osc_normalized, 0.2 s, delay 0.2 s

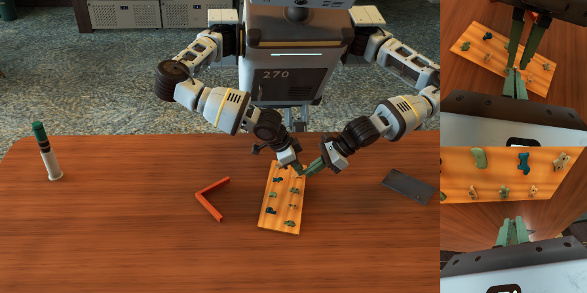R 479 -14 94, -1 55 -84, -100 0 1, 12. L 479 16 82, 0 -66 -75, -100 0 0, 2. Base. Camera 1353 -278 893, -78 1 -63, 2 100 0

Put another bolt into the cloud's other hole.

[0.000, 0.000, 0.000, 0.000, 0.000, 0.000, 0.77, 0.000, 0.000, 0.000, 0.000, 0.000, 0.000, 1.00, 0.000, 0.000, 0.000]
